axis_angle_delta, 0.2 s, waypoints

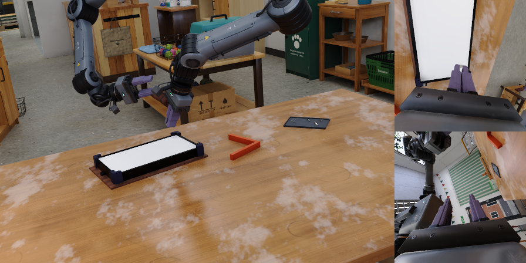R 166 -185 192, -27 95 17, -39 6 -92, 42. L 291 -30 110, -4 -43 -90, -52 -76 39, 6. Base. Camera 1411 804 583, -78 -51 -35, -52 85 -10

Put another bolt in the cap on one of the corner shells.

right position: 0.0 0.0 0.0; rotation: -0.45 -0.03 -0.89 0.1
left position: 3.8 -3.4 -0.1; rotation: -0.16 -0.82 -0.56 9.0; gripper: 0.5
base: 0.0 0.0 0.0
